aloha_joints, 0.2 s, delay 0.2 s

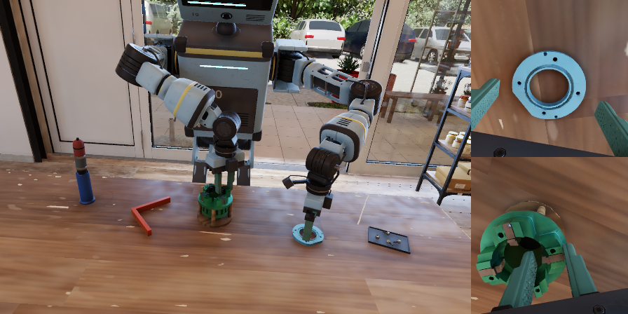R joints 121 2 -118 86 -79 63 44, 460 33 100, -1 0 -100, -58 81 1, 32. L joints 106 43 -107 83 87 -67 111, 543 296 43, -1 0 -100, -94 35 0, 110. Torso joints 438. Base. Camera 1282 64 609, -90 0 -44, -3 100 5
[1.843, 0.758, -1.872, 1.453, 1.523, -1.177, 1.930, 1.00, 2.108, 0.027, -2.066, 1.509, -1.378, 1.099, 0.776, 0.29, 0.438, 0.000, 0.000, 0.000]

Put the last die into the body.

[1.798, 0.736, -1.872, 1.412, 1.506, -1.142, 1.921, 1.00, 2.156, 0.040, -2.028, 1.535, -1.344, 1.142, 0.777, 0.29, 0.438, 0.000, 0.000, 0.000]
